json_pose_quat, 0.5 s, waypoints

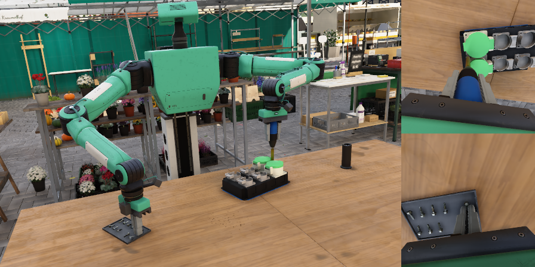R 663 -366 15, 0 0 -100, 88 48 0, 3. L 476 250 188, -1 -2 -100, 0 -100 2, 36. Base. Camera 1671 -445 600, -92 29 -27, 32 94 -7
{"right": {"position": [0.663, -0.366, 0.015], "rotation": [0.001, 0.512, 0.859, -0.001], "gripper": 0.003}, "left": {"position": [0.476, 0.250, 0.188], "rotation": [0.011, 1.000, -0.001, -0.007], "gripper": 0.036}, "base": [0.000, 0.000, 0.000]}

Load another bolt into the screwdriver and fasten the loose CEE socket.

{"right": {"position": [0.664, -0.367, 0.014], "rotation": [0.001, 0.512, 0.859, -0.002], "gripper": 0.000}, "left": {"position": [0.475, 0.250, 0.182], "rotation": [0.010, 1.000, -0.002, -0.006], "gripper": 0.000}}
